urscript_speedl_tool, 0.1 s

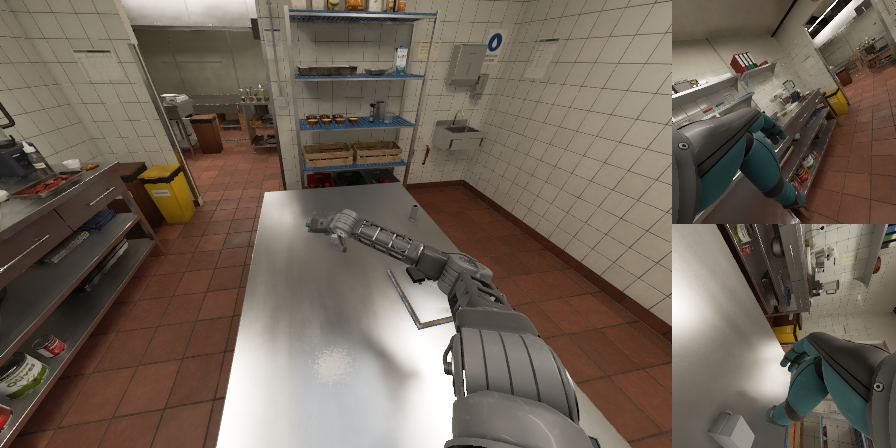R -55 569 722, 7 71 70, -98 -7 17, 65, tips 15 6 124, 23 86 125, 6 87 125, -10 40 66. L -466 399 -170, -38 86 33, 66 50 -56, 83, tips 15 2 124, 23 -96 126, 6 -95 126, -10 -40 66. Base. Head -69 37. Camera 1503, 0 60 80, 100 0 0

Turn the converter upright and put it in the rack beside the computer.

speedl(in_tool([-0.076, -0.063, 0.198, 0.18, -0.35, -0.04]), a=5) # right
rq_move(86) # right
set_thumb([0.000, 0.000, 0.000]) # right
set_index([0.000, 0.000, 0.000]) # right
set_middle([0.000, 0.000, 0.000]) # right
set_ring([0.000, 0.000, 0.000]) # right
speedl(in_tool([0.000, 0.000, 0.000, 0.00, 0.00, 0.00]), a=5) # left
rq_move(35) # left
set_thumb([0.000, 0.000, 0.000]) # left
set_index([0.000, 0.000, 0.000]) # left
set_middle([0.000, 0.000, 0.000]) # left
set_ring([0.000, 0.000, 0.000]) # left
set_base([0.000, 0.000, 0.00])
set_head([0.00, 0.00])
